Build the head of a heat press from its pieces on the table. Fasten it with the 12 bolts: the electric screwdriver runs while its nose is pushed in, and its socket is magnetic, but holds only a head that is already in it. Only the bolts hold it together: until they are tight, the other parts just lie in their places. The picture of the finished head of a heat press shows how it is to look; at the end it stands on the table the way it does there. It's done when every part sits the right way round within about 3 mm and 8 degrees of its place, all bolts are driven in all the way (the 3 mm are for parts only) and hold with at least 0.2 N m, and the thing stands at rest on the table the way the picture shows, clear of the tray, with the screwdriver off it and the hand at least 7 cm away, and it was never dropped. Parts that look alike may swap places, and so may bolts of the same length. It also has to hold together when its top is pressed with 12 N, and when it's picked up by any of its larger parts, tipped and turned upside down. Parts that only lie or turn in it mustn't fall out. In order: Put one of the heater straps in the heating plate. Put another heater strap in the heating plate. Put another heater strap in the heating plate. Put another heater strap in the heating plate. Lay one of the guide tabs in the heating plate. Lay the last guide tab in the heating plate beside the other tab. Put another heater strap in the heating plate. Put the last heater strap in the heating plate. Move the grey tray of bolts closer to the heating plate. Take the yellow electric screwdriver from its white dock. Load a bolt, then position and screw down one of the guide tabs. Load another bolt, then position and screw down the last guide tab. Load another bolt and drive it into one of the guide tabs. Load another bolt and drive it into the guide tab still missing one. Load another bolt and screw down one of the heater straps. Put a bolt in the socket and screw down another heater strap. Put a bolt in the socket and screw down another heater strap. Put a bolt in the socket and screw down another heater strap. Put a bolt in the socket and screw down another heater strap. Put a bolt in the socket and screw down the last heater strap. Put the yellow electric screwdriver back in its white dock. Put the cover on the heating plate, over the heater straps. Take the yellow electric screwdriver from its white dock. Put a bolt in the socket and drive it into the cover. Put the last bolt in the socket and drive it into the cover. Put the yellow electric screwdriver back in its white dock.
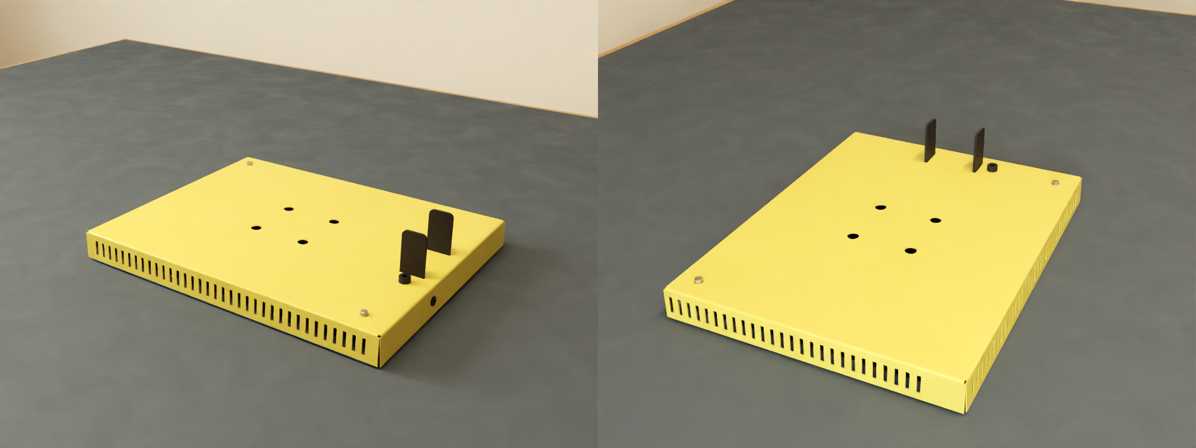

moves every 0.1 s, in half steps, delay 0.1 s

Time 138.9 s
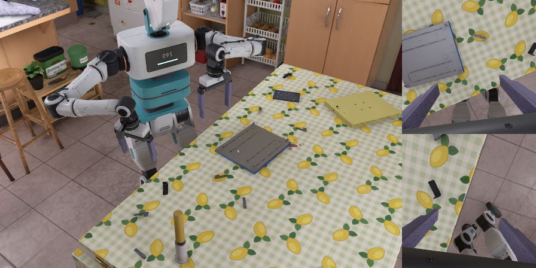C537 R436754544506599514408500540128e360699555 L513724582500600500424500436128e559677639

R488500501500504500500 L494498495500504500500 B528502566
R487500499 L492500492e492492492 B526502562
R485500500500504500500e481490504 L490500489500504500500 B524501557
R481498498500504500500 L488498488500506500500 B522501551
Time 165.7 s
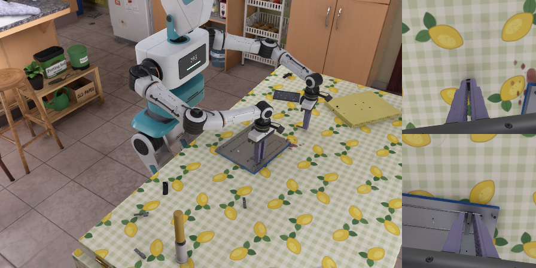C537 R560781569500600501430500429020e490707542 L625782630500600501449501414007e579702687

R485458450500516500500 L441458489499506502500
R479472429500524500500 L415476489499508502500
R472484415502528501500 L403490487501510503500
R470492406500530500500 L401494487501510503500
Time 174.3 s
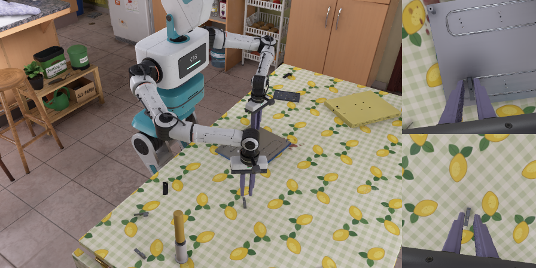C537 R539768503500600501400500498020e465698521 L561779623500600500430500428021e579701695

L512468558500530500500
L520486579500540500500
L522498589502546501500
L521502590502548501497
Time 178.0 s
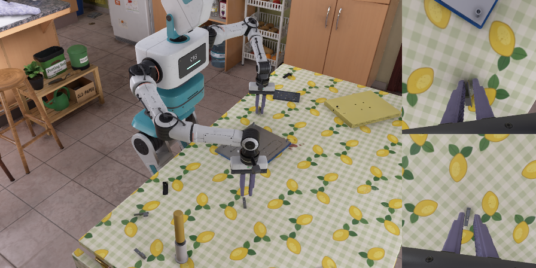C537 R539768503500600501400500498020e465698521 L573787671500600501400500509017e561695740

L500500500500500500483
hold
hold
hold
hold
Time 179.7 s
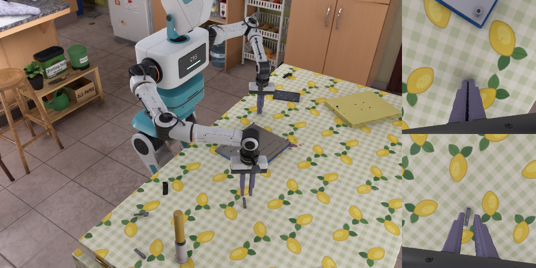C537 R539768503501600501400501499020e465698521 L573787671500600501400500509002e561695740

R505488562520542500500 L490448483496510500500
R506488579525554502500 L484444462490522502500
R509488589528560506500 L475458438484536502500
R510488592529562509500 L467478417476548500500e517496481
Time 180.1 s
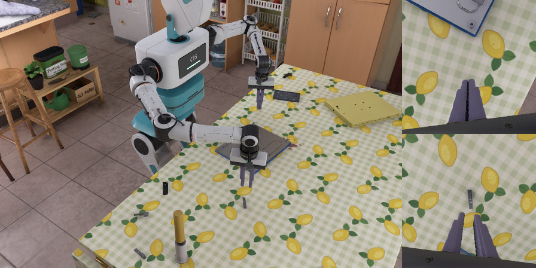C537 R540766516503599514404499529020e464700521 L571777667500600497401500517002e560693742

R510486592530562511500 L463488407473554497500
R510484590531560514500 L463488401472554494500
R513480589532558516500 L466486399471554491500
R517480591533558519500 L468484400470554489500
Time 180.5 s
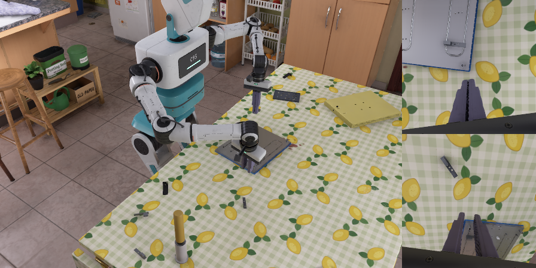C537 R542763533506595531424484563020e464703522 L564773651497598482413507548002e565693735

R517480591531556523500 L464486403469552486500e524508460
R515480590532554525500 L462486402470552484500
R512480586533552530500 L461484402469550482500
R515482585535552531500 L459484401470548480500
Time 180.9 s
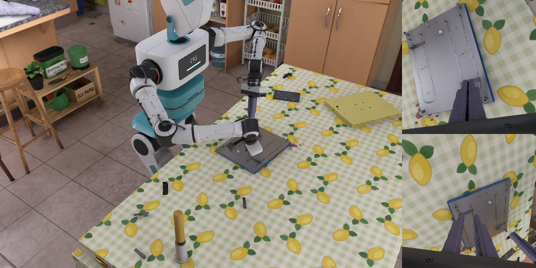C537 R546759556510585552466454582020e465708523 L555770626494591460445530578002e571696726

R511492588532546532500 L461486400469548477500
R508500587529538528500 L466486399468546475500
R506510570518524519500 L468484405468542473500
R507518544508510508500 L468486414471538472500
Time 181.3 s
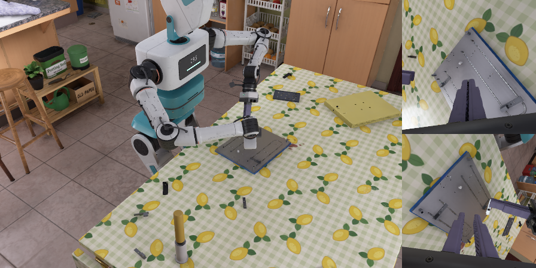C537 R548756575513573567507432573020e466713525 L547767604490581443482555581002e576700713

R504514521 L477488433476528476500e508512458
R501506507 L487490455483520484500
R500502500500500500500 L495494478491510491500
hold
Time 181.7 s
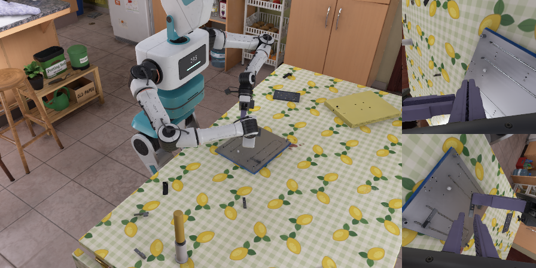C537 R549759581513571569512430570020e467715526 L541764589488572431511570571002e578703703

L500500500
hold
hold
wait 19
R498500504
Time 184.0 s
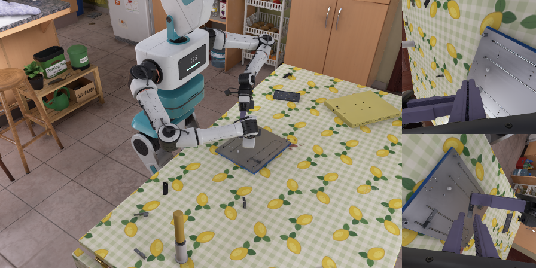C537 R549759581513571569512430570020e467715526 L541764588489571430513570570002e578703703

R495500506
R496504509
R500508511
R502512514
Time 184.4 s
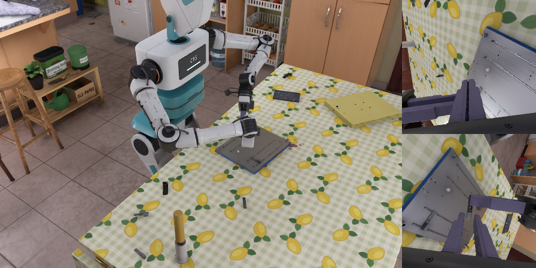C537 R549759582513571569512430570020e466715526 L541764588489571430513570570002e578703703

R503514517
R502512516
R501510512
R501506507
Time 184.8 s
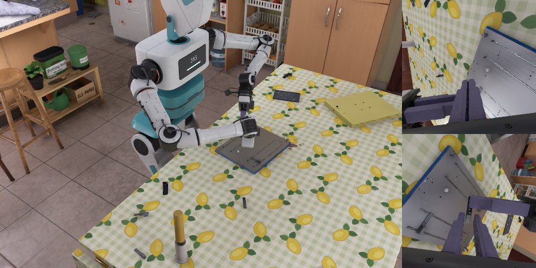C537 R549762586513571569512430570020e467717527 L541764588489571431513570570002e578703703

hold
hold
R498500499500500500480
hold
R500500500
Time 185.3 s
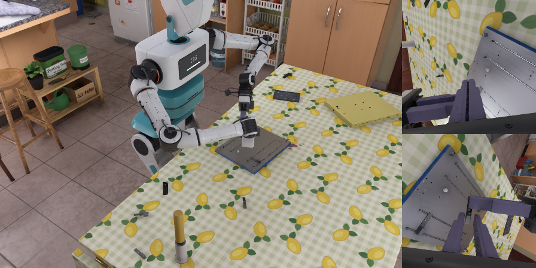C537 R549763587513571569512430570020e467717527 L541764588489571430513570570002e578703703

hold
hold
hold
hold
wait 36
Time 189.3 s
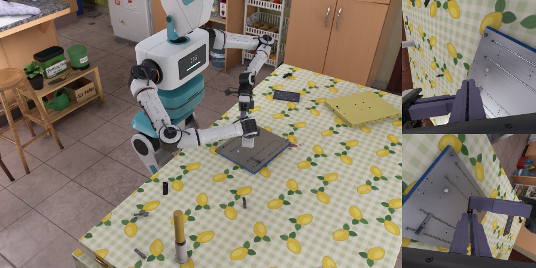C537 R549763586513571569512430570007e467717527 L541764588489571430513570570002e577703703

hold
hold
L499502497500500500514
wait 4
L500500500
hold
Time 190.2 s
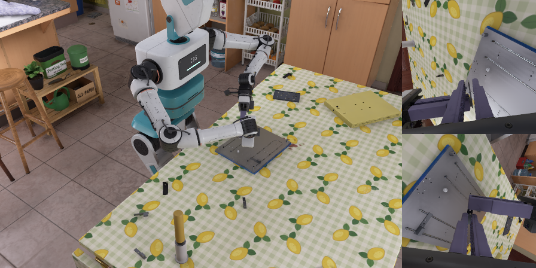C537 R549763587513571569512430570007e467717527 L541764588489571430513570570016e577704703

L502490510
L506478527
L513474550503494508500
L522478569508482517505
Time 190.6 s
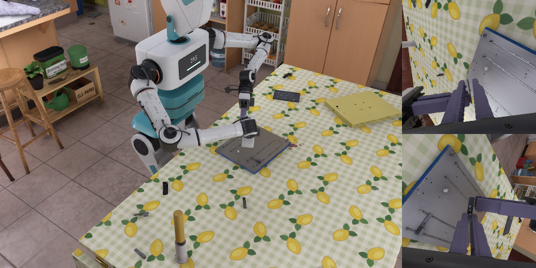C537 R549763587513571569512430570007e467717527 L542761592489571431512570570016e577702706

R495504502494504504500 L533488583514470524500
R489510506484510511500 L542500589517462530503
R478516510472518518500 L546506593518456534500
R469520515463526525500 L549508592518454534500
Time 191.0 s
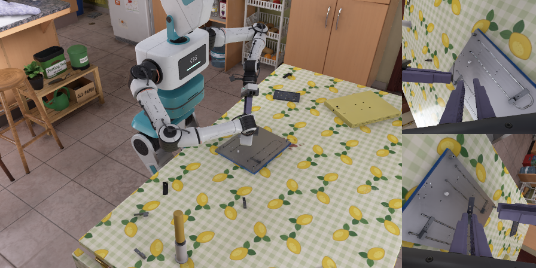C537 R547764587512577563520436574007e467716527 L550759611491576436481562576019e572696724

R466522518456532526500 L548506594518452532500
R466522518451534526500 L547506597519452530500
R465522515453536523500 L545506596518452528500
R463522514452538518500 L545506595516450527503
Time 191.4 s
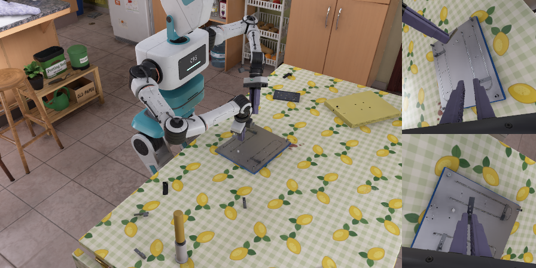C537 R540769591506595531549470582007e473708527 L560760632494582444441542568019e561693741

R464532512459534514500 L548506594516448527500
R472544509467526510500 L551506593516448527504
R483546503478516505500 L550504590515448524500
R493542501490508502500 L549504592516448523500
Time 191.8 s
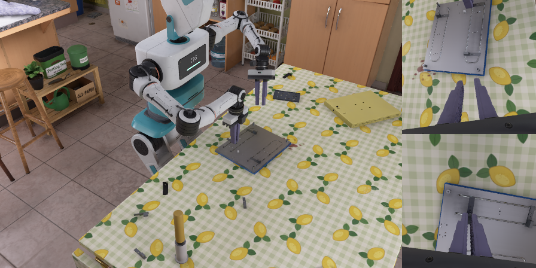C537 R533777594501600502568498573007e484704534 L571761652497588452412520542023e549690752

R499528502 L549506596514446522500
R500512500 L548508600515446520500
L546508599514446517500e465498519
R500500500 L547506597514444517503
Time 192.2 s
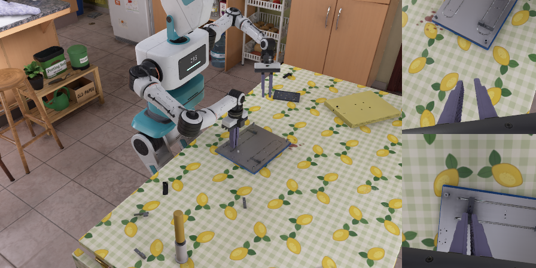C537 R532782594500600499570500572007e485707536 L582762673501592462400502504023e539687758

L548506598512444516500
L550508599513444515505
L548508600512442512500
L545508601512442512500e486500507
